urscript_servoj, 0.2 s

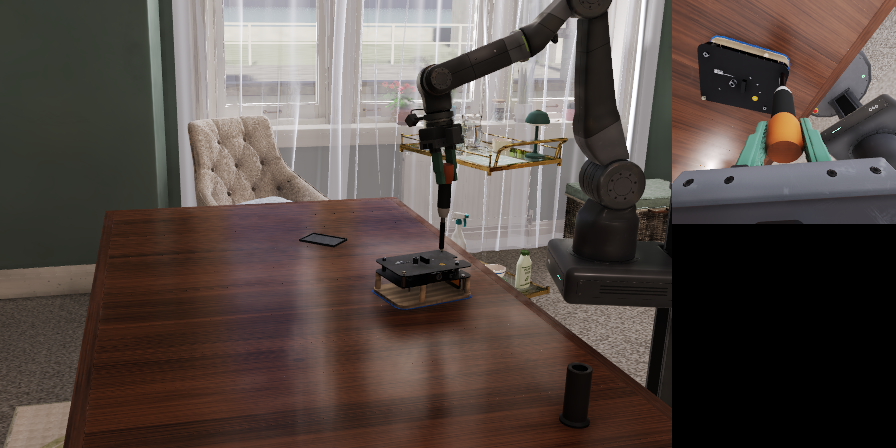R joints -11 22 91 10 76 -134, 448 45 1020, -17 14 -98, -63 -78 0, 37. Torso joints 435. Base. Camera 564 1811 1403, 8 -96 -27, -100 -8 1
servoj([-0.1840, 0.3770, 1.5879, 0.1748, 1.3239, -2.3360])
rq_move(168)
set_torso([0.435])
set_base([0.000, 0.000, 0.0000])

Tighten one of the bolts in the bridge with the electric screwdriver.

servoj([-0.1852, 0.3795, 1.5959, 0.1744, 1.3162, -2.3358])
rq_move(191)
set_base([0.000, 0.000, -0.0001])
